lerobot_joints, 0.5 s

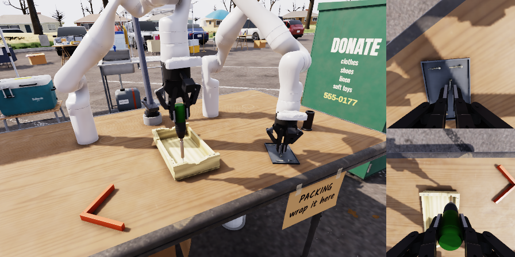R joints 61 48 66 68 -44 89 -4, 527 -26 240, -2 1 -100, 0 -100 -1, 33. L joints 4 45 13 93 -13 43 48, 573 359 42, 1 0 -100, -56 -83 0, 8. Camera 1073 -218 460, -83 35 -43, 41 91 -4
{"right_j1.pos": 61.5, "right_j2.pos": 48.1, "right_j3.pos": 65.8, "right_j4.pos": 67.8, "right_j5.pos": -43.6, "right_j6.pos": 89.1, "right_j7.pos": -4.1, "right_grip.pos": 39, "left_j1.pos": 4.3, "left_j2.pos": 45.5, "left_j3.pos": 12.7, "left_j4.pos": 92.5, "left_j5.pos": -13.4, "left_j6.pos": 43.2, "left_j7.pos": 48.3, "left_grip.pos": 9}

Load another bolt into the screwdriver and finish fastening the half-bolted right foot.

{"right_j1.pos": 61.6, "right_j2.pos": 48.3, "right_j3.pos": 65.5, "right_j4.pos": 68.5, "right_j5.pos": -43.7, "right_j6.pos": 88.2, "right_j7.pos": -3.8, "right_grip.pos": 1, "left_j1.pos": 3.9, "left_j2.pos": 46.0, "left_j3.pos": 12.1, "left_j4.pos": 92.9, "left_j5.pos": -13.1, "left_j6.pos": 42.2, "left_j7.pos": 49.6, "left_grip.pos": 10}
